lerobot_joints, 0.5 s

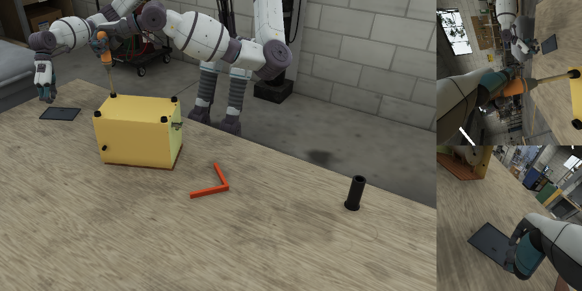R joints 30 45 -9 89 62 -63 -27, 688 -454 53, 0 0 -100, 87 50 0, 2, tips 24 42 133, 27 75 135, 9 54 93. L joints 65 28 -46 107 56 -46 -68, 784 -63 370, 86 -23 -45, 23 97 -6, 0, tips 86 -117 98, 31 -39 87, 7 -41 72. Torso joints 523. Base. Camera 1609 871 856, -71 -39 -58, -48 88 0
{"right_j1.pos": 30.3, "right_j2.pos": 45.0, "right_j3.pos": -9.1, "right_j4.pos": 88.6, "right_j5.pos": 62.3, "right_j6.pos": -62.8, "right_j7.pos": -27.4, "right_grip.pos": 2, "right_thumb_x.pos": 24.0, "right_thumb_y.pos": 41.7, "right_thumb_z.pos": 132.9, "right_index_x.pos": 26.7, "right_index_y.pos": 74.9, "right_index_z.pos": 134.9, "right_middle_x.pos": 8.5, "right_middle_y.pos": 54.2, "right_middle_z.pos": 93.1, "left_j1.pos": 64.5, "left_j2.pos": 28.5, "left_j3.pos": -45.9, "left_j4.pos": 106.7, "left_j5.pos": 55.6, "left_j6.pos": -45.6, "left_j7.pos": -68.4, "left_grip.pos": 0, "left_thumb_x.pos": 85.5, "left_thumb_y.pos": -117.1, "left_thumb_z.pos": 98.0, "left_index_x.pos": 31.0, "left_index_y.pos": -39.5, "left_index_z.pos": 87.0, "left_middle_x.pos": 7.0, "left_middle_y.pos": -40.6, "left_middle_z.pos": 72.4, "t1.pos": 523.4, "forward.pos": 0.0, "left.pos": 0.0, "turn_left.pos": 0.0}

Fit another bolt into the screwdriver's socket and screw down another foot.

{"right_j1.pos": 30.4, "right_j2.pos": 45.1, "right_j3.pos": -9.0, "right_j4.pos": 88.7, "right_j5.pos": 62.3, "right_j6.pos": -62.9, "right_j7.pos": -27.3, "right_grip.pos": 2, "right_thumb_x.pos": 24.0, "right_thumb_y.pos": 42.1, "right_thumb_z.pos": 133.2, "right_index_x.pos": 26.8, "right_index_y.pos": 74.2, "right_index_z.pos": 134.9, "right_middle_x.pos": 8.5, "right_middle_y.pos": 54.3, "right_middle_z.pos": 92.8, "left_j1.pos": 67.5, "left_j2.pos": 30.7, "left_j3.pos": -50.1, "left_j4.pos": 106.7, "left_j5.pos": 56.0, "left_j6.pos": -42.7, "left_j7.pos": -65.5, "left_grip.pos": 0, "left_thumb_x.pos": 83.7, "left_thumb_y.pos": -117.6, "left_thumb_z.pos": 98.8, "left_index_x.pos": 31.5, "left_index_y.pos": -39.9, "left_index_z.pos": 80.8, "left_middle_x.pos": 6.8, "left_middle_y.pos": -45.7, "left_middle_z.pos": 69.5, "t1.pos": 523.1, "forward.pos": 0.0, "left.pos": 0.1, "turn_left.pos": 0.0}
